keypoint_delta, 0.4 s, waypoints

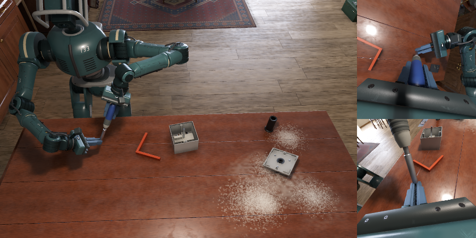R -378 975 684, 68 58 45, 55 0 -83, 4. L -306 841 732, -42 86 -28, -91 -42 4, 29. Base. Camera 1121, -1 77 64, 100 1 0

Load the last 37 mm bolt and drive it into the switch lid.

R501500500492500512508500489 L500501500525511500472487502 B500500500
